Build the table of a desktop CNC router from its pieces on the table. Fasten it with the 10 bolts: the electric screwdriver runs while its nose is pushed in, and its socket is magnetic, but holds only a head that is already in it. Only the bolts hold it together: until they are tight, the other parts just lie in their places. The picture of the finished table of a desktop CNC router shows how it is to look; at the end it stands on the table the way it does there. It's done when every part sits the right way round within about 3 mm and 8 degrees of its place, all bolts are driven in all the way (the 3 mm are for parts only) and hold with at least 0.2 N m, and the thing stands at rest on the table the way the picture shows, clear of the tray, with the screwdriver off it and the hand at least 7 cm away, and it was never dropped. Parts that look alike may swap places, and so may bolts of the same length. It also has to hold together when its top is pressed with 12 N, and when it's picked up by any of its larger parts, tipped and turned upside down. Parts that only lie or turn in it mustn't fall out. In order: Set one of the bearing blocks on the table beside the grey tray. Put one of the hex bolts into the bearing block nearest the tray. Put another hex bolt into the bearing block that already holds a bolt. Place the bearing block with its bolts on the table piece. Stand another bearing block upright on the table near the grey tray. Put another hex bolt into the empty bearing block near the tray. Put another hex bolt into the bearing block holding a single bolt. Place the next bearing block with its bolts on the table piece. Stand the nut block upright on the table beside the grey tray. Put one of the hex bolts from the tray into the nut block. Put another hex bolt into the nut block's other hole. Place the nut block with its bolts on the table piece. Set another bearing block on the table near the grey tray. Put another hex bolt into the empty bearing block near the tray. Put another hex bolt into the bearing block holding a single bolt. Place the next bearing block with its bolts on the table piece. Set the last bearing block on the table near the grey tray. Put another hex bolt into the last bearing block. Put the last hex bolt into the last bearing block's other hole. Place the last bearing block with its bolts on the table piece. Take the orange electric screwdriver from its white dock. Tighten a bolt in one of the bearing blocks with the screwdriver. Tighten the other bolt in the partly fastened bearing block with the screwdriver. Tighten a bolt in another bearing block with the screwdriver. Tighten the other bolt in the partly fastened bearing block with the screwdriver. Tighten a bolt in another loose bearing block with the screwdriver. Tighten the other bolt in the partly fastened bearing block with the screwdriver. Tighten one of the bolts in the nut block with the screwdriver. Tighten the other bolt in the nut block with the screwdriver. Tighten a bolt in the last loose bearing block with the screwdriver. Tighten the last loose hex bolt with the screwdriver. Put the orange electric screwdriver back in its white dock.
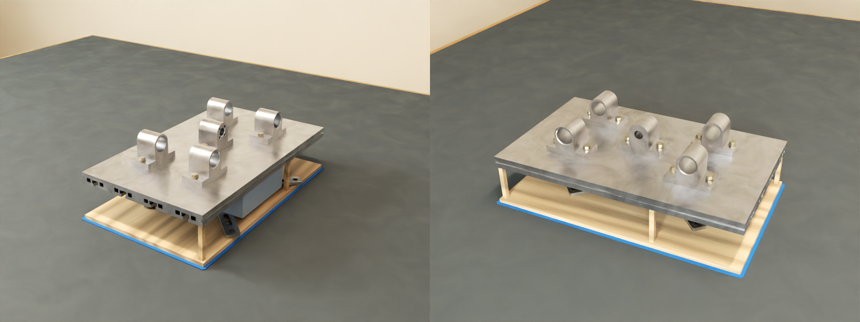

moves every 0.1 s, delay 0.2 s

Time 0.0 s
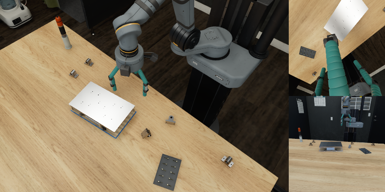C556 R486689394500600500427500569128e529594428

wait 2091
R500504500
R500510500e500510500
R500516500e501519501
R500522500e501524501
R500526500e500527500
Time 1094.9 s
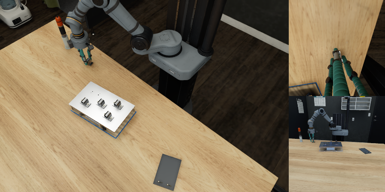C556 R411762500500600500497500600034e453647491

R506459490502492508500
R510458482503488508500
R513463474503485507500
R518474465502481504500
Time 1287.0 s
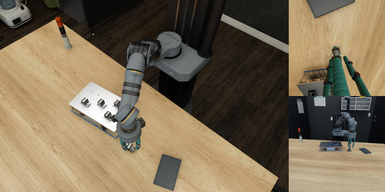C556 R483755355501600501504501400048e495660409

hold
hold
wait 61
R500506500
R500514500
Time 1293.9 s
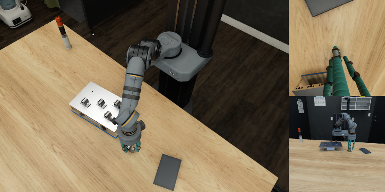C556 R483762355501600501504501400048e494663407

hold
R500500500500500501475
hold
hold
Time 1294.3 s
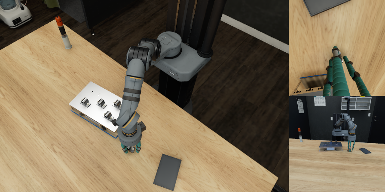C556 R483763355500600501504501400047e495663406

hold
hold
hold
hold
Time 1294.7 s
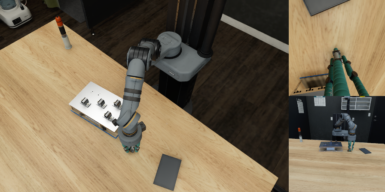C556 R483763355500600501504501400034e495663406

hold
hold
hold
hold
hold
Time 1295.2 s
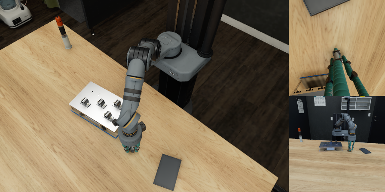C556 R483763355500600501504501400034e495663406

hold
hold
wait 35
R500498500
R500495500
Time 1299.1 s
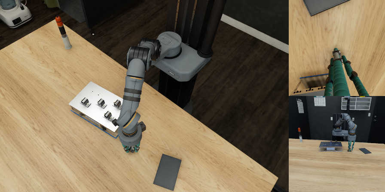C556 R483763355500600501504501400034e495663406

R500487500499501500500
R499477502499504500500
R496465506497511500500
R493458509494519500500
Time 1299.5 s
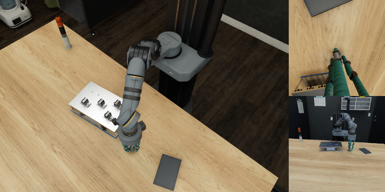C556 R483759355500600500502500400034e495660409

R491457514493525500500
R488460520494529499500
R483470526497532497500
R479480529499533497500
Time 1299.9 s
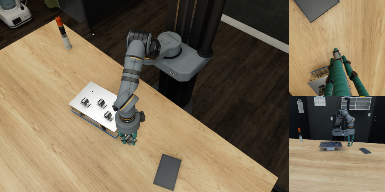C556 R480741360498600490472490405034e495648424

R478487530500533497500
R478491529500534497500
R480494528500533496500
R480496528500533496500
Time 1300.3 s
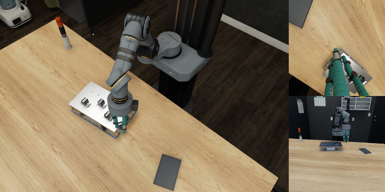C556 R472733371497599488433489426034e493643433

R480497527500534497500
R480497527501533497500
R480498527501533497500
R481499526500534497500
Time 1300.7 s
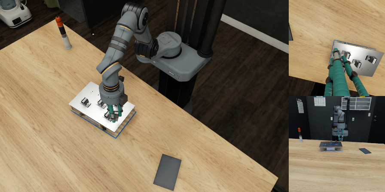C556 R463731385496599489403494475034e490639444

R482501525500534498500
R481501525500533498500
R481501526500533498500
R481500527500533498500
